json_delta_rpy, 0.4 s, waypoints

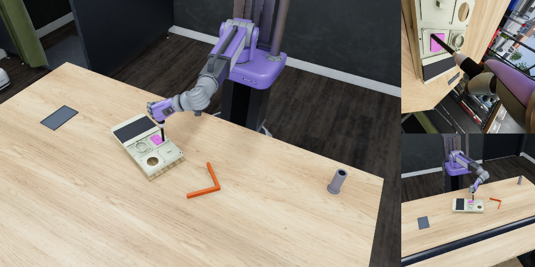R 665 -86 192, -35 -89 -30, 91 -24 -35, 0, tips 36 65 102, 19 31 74, 5 29 74, -8 26 70, -18 29 64. Base. Camera 1409 559 1021, -61 -35 -71, -50 87 1

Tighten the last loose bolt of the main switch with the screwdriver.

{"arm": {"position": {"x": 0.9, "y": 0.4, "z": 1.0}, "rotation": {"roll": -0.6, "pitch": 0.4, "yaw": 0.0}, "thumb": {"thumb_x": -1.9, "thumb_y": 3.4, "thumb_z": -1.8}, "index": {"index_x": 0.9, "index_y": 0.0, "index_z": -17.0}, "middle": {"middle_x": 0.0, "middle_y": -0.1, "middle_z": -0.1}, "ring": {"ring_x": -0.1, "ring_y": -0.3, "ring_z": -1.4}, "little": {"little_x": 3.8, "little_y": 0.4, "little_z": -1.8}}}
